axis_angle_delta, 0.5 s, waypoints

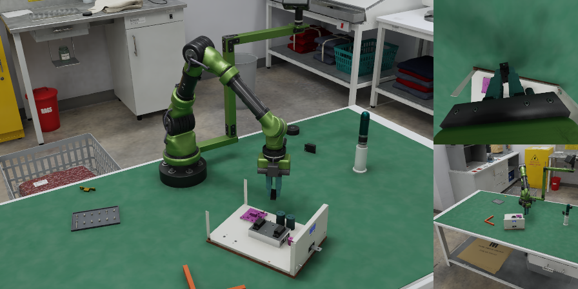R 350 153 75, 0 0 -100, 63 78 0, 17. Camera 1417 -569 905, -79 40 -46, 47 88 -4

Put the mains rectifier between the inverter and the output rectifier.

position: 9.0 -7.2 1.0; rotation: 0.00 0.01 -1.00 18.7; gripper: 1.1
